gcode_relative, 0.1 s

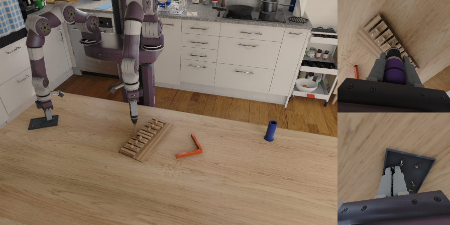R 423 -321 17, 2 -8 -100, 63 78 -5, 7. L 476 213 184, 1 0 -100, -89 -45 -1, 36. Base. Camera 1396 602 876, -79 -19 -58, -23 97 0

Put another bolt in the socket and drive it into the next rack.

T1 G91 G1 X0.0 Y-0.6 Z0.1 A0.1 B-0.4 C0.0 S0.4
T2 G91 G1 X0.0 Y0.0 Z0.0 A0.0 B0.0 C0.0 S25.6
